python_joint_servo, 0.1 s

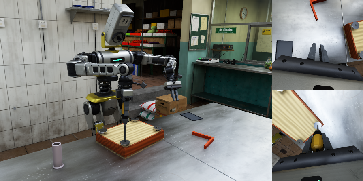R joints 89 38 -84 67 -93 94 -36, 559 -267 230, 0 0 -100, 91 -42 0, 31. L joints 68 72 -79 126 -120 61 39, 438 247 175, 47 -17 -87, -34 -94 0, 14. Torso joints 428. Base. Camera 1338 -854 587, -74 62 -25, 64 77 2
right.servo_j([1.546, 0.657, -1.464, 1.164, -1.628, 1.647, -0.633])
right.gripper.move(0.031)
left.servo_j([1.180, 1.259, -1.383, 2.193, -2.093, 1.063, 0.678])
left.gripper.move(0.014)
torso.move(0.428)
base.move(0.000, 0.000, 0.000)

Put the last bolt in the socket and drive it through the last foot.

right.servo_j([1.540, 0.658, -1.465, 1.165, -1.630, 1.637, -0.634])
right.gripper.move(0.000)
left.servo_j([1.181, 1.257, -1.383, 2.190, -2.092, 1.065, 0.678])
